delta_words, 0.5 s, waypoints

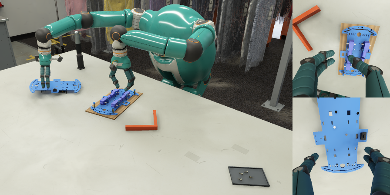R -518 581 1268, -11 99 1, 19 3 -98, 116, tips 0 -67 146, 12 66 147, -12 66 147. L -109 528 1078, 2 100 0, -90 1 43, 33, tips 0 25 145, 12 -25 146, -12 -24 147. Base. Camera 651, 0 48 88, 100 0 0

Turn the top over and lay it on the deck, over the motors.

R left 3 down 44 tipaway 0 open 1t500500500i500500500m500500500 L right 0 open 1t500500500i500499500m500499500
